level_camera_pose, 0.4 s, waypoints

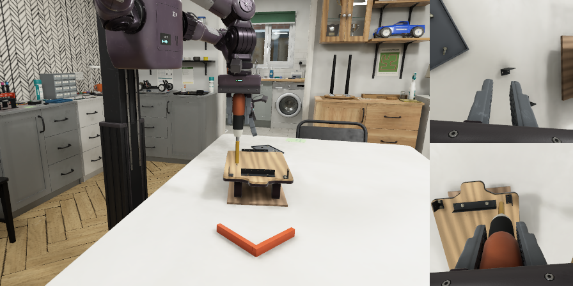R 65 147 837, 0 100 0, -100 0 9, 34. L 175 290 1330, 21 82 -53, -23 -48 -84, 20. Base. Camera 395, 0 25 97, 100 -1 0
R516537459500600500400500509034 L544573583521582447477452416020 B500500500

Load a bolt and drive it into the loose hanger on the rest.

R516536459500600500400500509000 L549576595511595470519469407020
